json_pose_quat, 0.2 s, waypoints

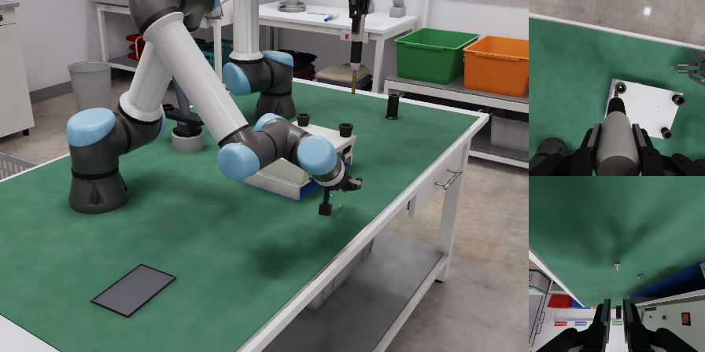R 598 -107 69, -16 77 -61, -98 -21 0, 14. L 492 152 417, 0 -1 -100, 17 -98 1, 34. Camera 1165 -1284 704, -51 75 -43, 83 56 1
{"right": {"position": [0.598, -0.107, 0.069], "rotation": [0.278, -0.698, 0.565, 0.339], "gripper": 0.014}, "left": {"position": [0.492, 0.152, 0.417], "rotation": [0.004, 0.996, 0.087, 0.000], "gripper": 0.034}}

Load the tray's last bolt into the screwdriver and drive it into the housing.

{"right": {"position": [0.598, -0.107, 0.068]}, "left": {"position": [0.492, 0.152, 0.418], "gripper": 0.025}}
